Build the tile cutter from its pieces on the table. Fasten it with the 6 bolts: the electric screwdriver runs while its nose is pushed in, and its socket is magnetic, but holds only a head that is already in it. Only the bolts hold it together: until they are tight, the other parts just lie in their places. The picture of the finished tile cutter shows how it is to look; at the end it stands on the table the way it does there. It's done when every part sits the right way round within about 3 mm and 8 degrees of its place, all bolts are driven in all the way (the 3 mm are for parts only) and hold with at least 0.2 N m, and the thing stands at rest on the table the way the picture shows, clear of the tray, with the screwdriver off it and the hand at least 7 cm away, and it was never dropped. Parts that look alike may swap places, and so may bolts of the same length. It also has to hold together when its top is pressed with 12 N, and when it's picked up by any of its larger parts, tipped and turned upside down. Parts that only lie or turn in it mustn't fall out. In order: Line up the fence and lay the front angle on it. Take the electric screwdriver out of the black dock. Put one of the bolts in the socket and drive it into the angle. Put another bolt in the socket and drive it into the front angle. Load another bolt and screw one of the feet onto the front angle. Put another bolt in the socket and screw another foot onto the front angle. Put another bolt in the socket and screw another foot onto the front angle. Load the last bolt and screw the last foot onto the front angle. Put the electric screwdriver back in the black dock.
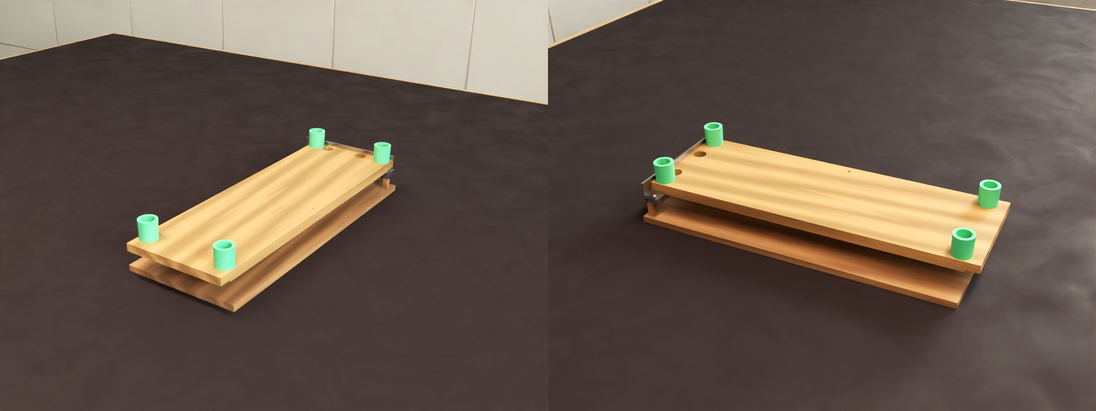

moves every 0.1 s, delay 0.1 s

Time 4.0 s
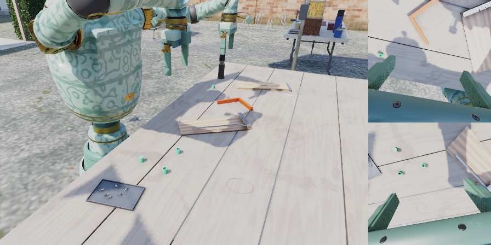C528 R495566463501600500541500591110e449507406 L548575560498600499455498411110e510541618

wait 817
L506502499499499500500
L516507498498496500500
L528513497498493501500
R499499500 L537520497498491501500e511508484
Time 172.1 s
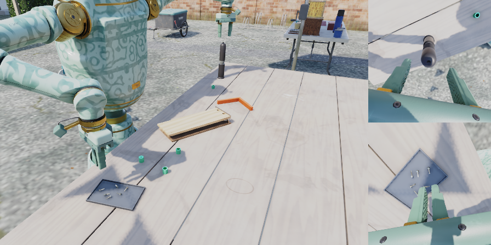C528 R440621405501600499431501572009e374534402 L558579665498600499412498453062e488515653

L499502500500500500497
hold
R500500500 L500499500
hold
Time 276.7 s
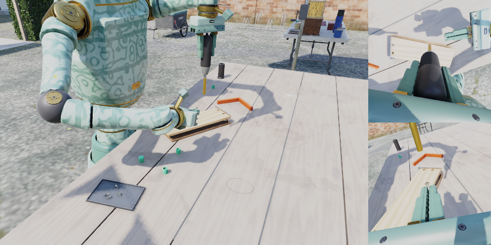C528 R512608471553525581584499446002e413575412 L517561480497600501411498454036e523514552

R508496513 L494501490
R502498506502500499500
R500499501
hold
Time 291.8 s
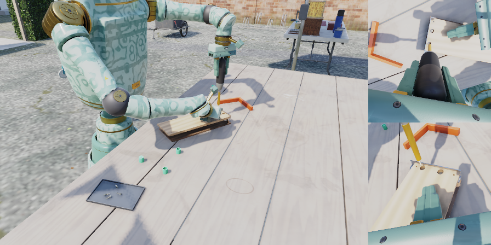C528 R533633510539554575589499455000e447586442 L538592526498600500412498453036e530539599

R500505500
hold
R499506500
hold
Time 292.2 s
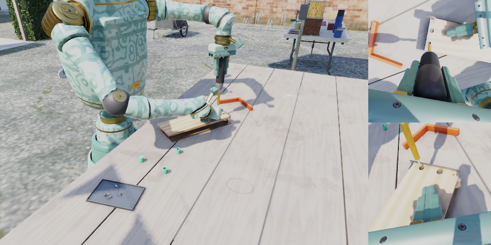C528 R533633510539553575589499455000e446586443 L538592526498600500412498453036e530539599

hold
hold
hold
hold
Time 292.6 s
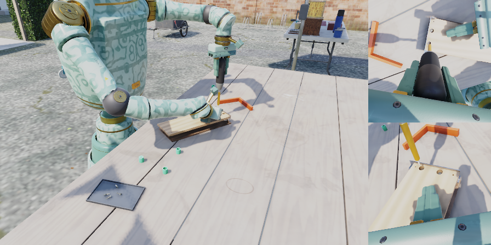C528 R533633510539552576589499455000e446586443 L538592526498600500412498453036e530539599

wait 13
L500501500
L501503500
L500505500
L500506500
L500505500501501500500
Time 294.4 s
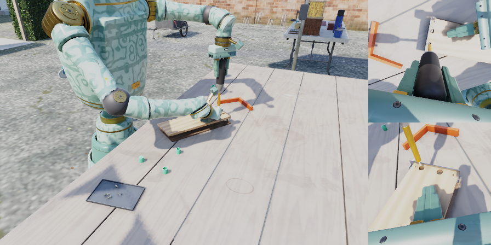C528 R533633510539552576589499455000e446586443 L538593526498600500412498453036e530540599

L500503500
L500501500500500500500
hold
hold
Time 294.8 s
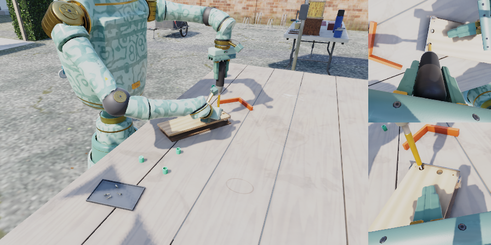C528 R533633510539552576589499455000e446586443 L538596526498600501412498453036e530541598

hold
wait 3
L500501500
L500503500
L500505500
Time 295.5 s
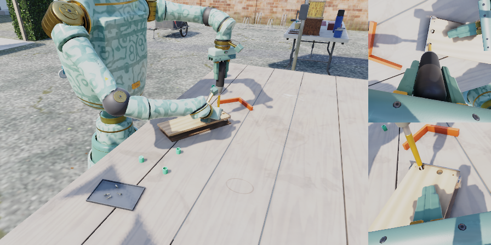C528 R533633510539552576589499455000e446586443 L538596527498600500412498453036e530541598

L500505500
L500504500
L500504500
L500504500
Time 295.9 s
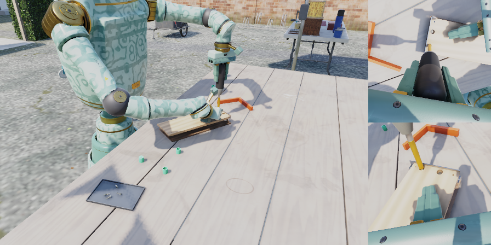C528 R533633510539552576589499455000e446586443 L538599526498600500412498453036e530542598

L500504500
L500505500
hold
hold
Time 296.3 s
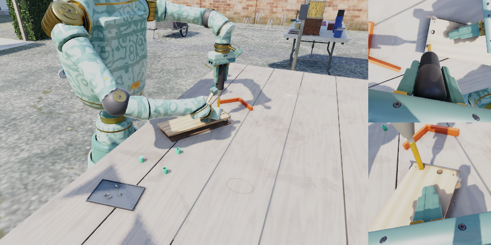C528 R533633510539553575589499455000e446586443 L538600526498600500412499453036e530543598

hold
hold
hold
L500503500e501495500
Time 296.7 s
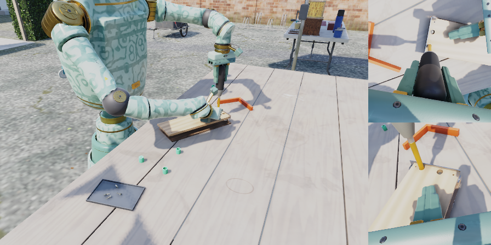C528 R533633510539553575589499455000e446586443 L538600526498600500412499453036e530543598

L500504500
hold
L500504500
hold
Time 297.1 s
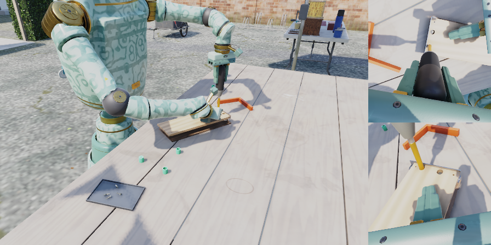C528 R533633510539553575589499455000e446586443 L538600526498600501412499453036e530542598

hold
L500504500
hold
hold
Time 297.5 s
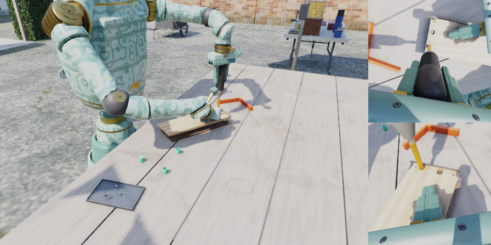C528 R533633510539553575589499455000e446586443 L538600526498600501412499453036e530542598

hold
L501504500
hold
L500504500
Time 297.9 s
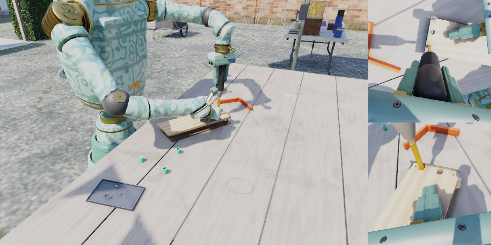C528 R533633510539553575589499455000e446586443 L538601526498600501412498453036e530542598

hold
hold
L500504501
hold
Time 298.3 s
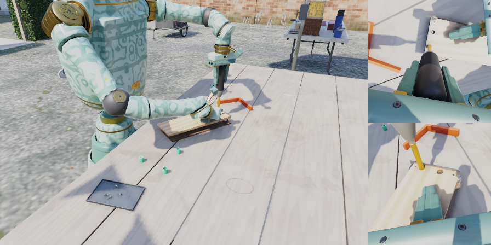C528 R533633510539553575589499455000e446586443 L538601526498600501412499453036e530542598

L500504500
hold
L500504500
hold
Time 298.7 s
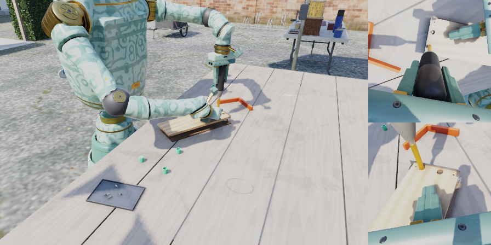C528 R533633510539553575589499455000e446586443 L538601526498600501412499453036e530542598

hold
L500505500
hold
hold
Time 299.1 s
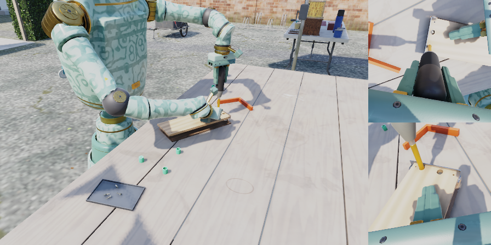C528 R533633510539553575589499455000e446586443 L538601526498600501412499453036e530542598

hold
hold
hold
hold
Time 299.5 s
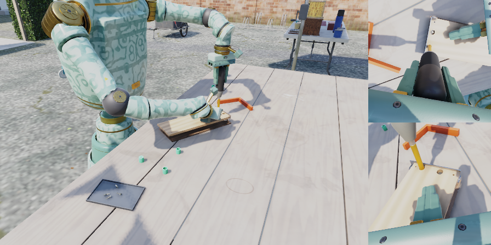C528 R533633510539553575589499455000e446586443 L538601526498600501412499453036e530542598

L500505500
hold
hold
hold
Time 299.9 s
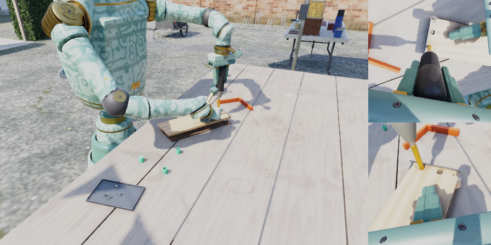C528 R533633510539553575589499455000e446586443 L538602526498600501412499453036e530542598

hold
hold
hold
hold
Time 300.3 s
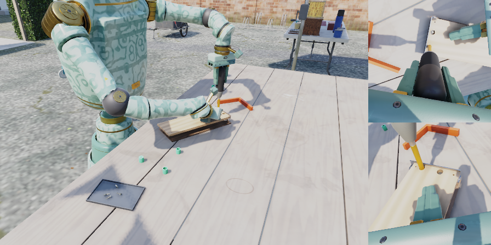C528 R533633510539553575589499455000e446586443 L538602526498600501412499453036e530542598

hold
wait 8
L500502500
L500498500
L500495500
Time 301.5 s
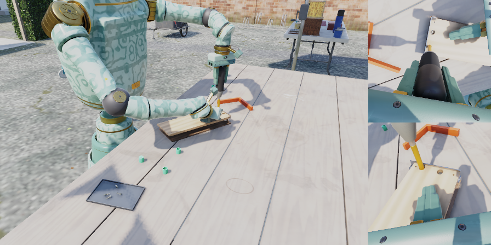C528 R533633510539553575589499455000e446586443 L538601526498600501412499453036e530542598

L500492500
L500487500
L500482500
L500481500
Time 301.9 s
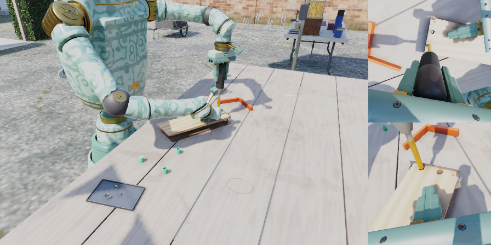C528 R533633510539553576589499455000e446586443 L538597526498600500412498453036e530540598

L500484500
L500488500
L500492500
hold
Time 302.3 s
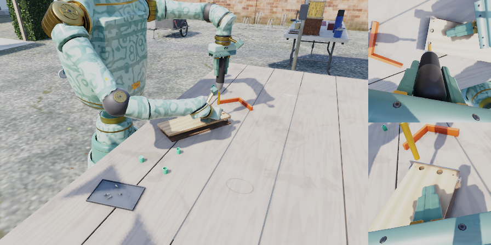C528 R533633510539553575589499455000e446586443 L538591526498600500412498453036e531536598

hold
L500499500
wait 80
L500498500
R498502500 L500494500
R498497499 L500488500
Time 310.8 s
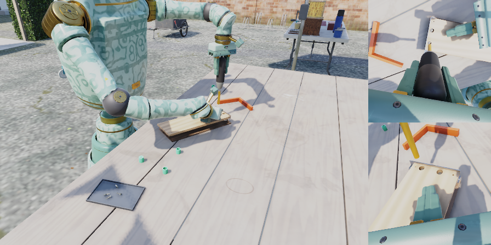C528 R533633510539553575589499455000e446586443 L538591526498600500412498453036e531536598

R498489497497499499500 L500481498
R496480495495496496500 L498475496
R488482486490490489500 L496476493
R481489477484484482500 L495480490
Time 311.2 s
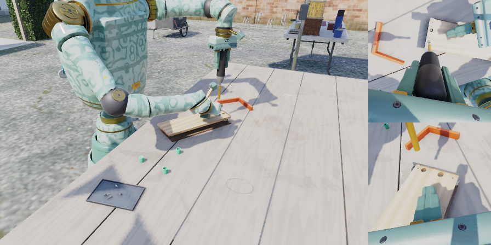C528 R532627508538555574591492459000e446584439 L538583525498600500412498453036e531531597

R475496470479478477500 L495483488
R473499465476473474500 L494482487
R470501462475469473500 L494483488
R470501461475468473514 L494483488
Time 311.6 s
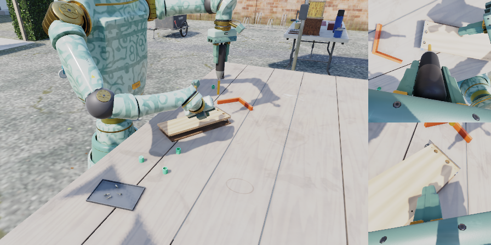C528 R522625495536565567588453498000e439580428 L535576520498600501412498453036e532526593

R469501461475466474506 L494483488
R470501462476466476500 L494483488
R470501462476464477500 L494483488
R470501462477463478505 L494483488
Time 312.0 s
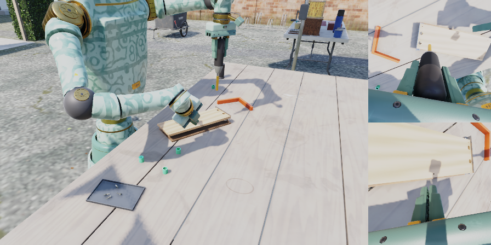C528 R510625478531575558553435555002e429576417 L533569515498600501412498453036e531521587

R470500462478462479500 L494483488
R469501461478461481500 L494483488
R469501461479460482500 L494483488
R469501462479459483500 L494482489
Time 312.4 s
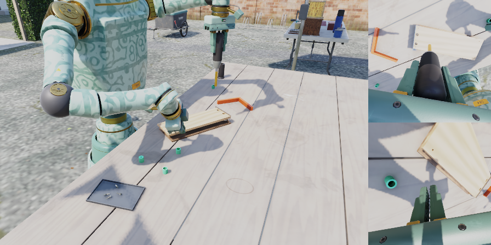C528 R498625462526584548493452588004e418570409 L531563510498600501412498453036e531516582

R469501462480458485500 L494483489
R470501461481457486504 L493483488
R470500461482456488500 L493483487
R469499460482456489500 L494483487
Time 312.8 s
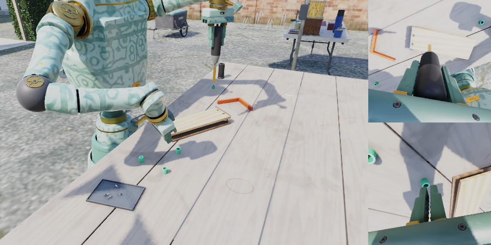C528 R485625447520591537434485573006e407563404 L528556505498600501412498453036e529511577

R470499461483456490500 L494484488
R470499462484456492500 L495483489
R470499462485455494500 L495484489e495493487
R470499462486454495503 L494486489
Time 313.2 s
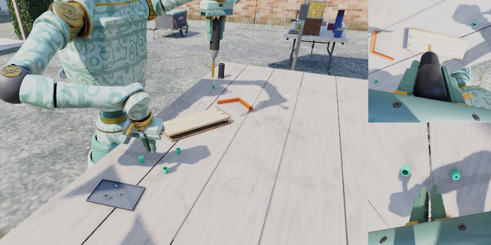C528 R472625430513596524402508518006e397556401 L526549499498600501412498453036e527506571

R471500462487454496500 L496492492
R470500461487453498500 L497498495
R470500462488454500500 L498505498
R471500463489455501500 L499510500
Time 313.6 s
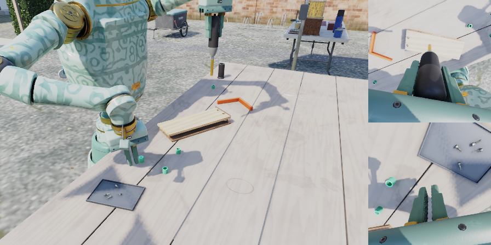C528 R460625416506599513410511458008e388550400 L525547496498600501412498453036e525504567

R476505469491461501500 L499512501
R481511476494470502500 L499512501
R489518486497482502500 L499510500
R495522493498492501500 L499510500
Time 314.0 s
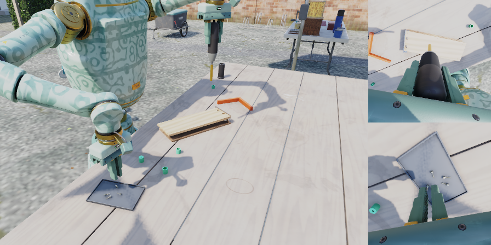C528 R449629401499600501449501414008e383546401 L525553496498600500412498453036e527507567

R498520498 L500507501
R498513500e504502501 L500504501
R499507501
hold
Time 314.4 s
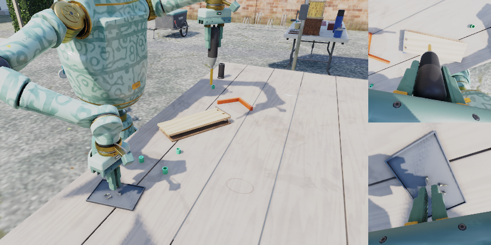C528 R448636400499600500453500412008e384549401 L525556496498600501412498453036e527510568

hold
hold
hold
hold
hold
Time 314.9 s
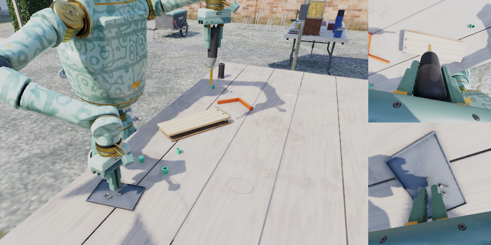C528 R448637400499600500453500412008e385549401 L525556496498600501412498453036e527509568

L500499500
hold
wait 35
R500501501
R500503501
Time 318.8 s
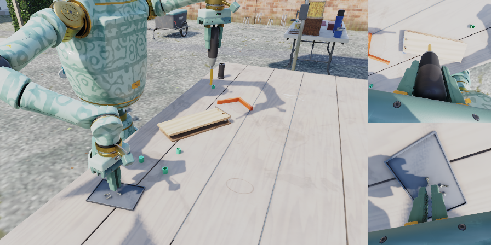C528 R448637400499600500452500412008e385549401 L525556496498600501412498453036e527510567

R500507500
R500510500500500499500
R500510501
R499509501
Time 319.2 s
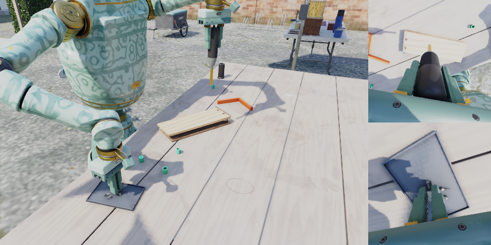C528 R448639400499600500452500412008e385550401 L525556496498600501412498453036e527510567

R499506501
R500504500
hold
hold
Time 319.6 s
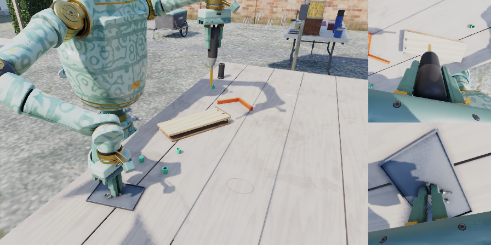C528 R448642400500600500452500412008e386552402 L525556496498600501412498453036e527510567

hold
hold
hold
R500501500500500500497
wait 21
R499500500
R499496500
